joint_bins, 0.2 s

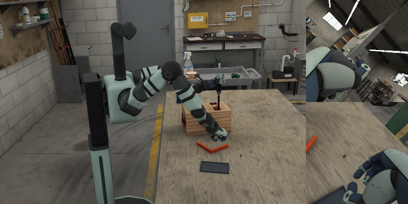R joints 146 30 -23 114 -24 0 -27, 486 -332 142, 0 29 -96, 100 0 0, 2, tips 14 29 91, 15 51 92, 5 36 62, -8 34 55. L joints 97 20 42 65 -58 16 19, 677 13 363, 13 -94 30, -95 -21 -24, 0, tips 33 -53 86, 17 -30 64, 5 -28 61, -8 -26 55. Torso joints 691. Base. Camera -135 -1635 892, 20 92 -34, 97 -23 -5

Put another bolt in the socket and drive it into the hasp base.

128 128 128 128 128 128 128 7 128 128 128 128 128 128 128 128 128 128 128 128 128 128 128 128 128 128 128 0 128 128 128 128 128 128 128 128 128 128 128 128 128 128 128 128
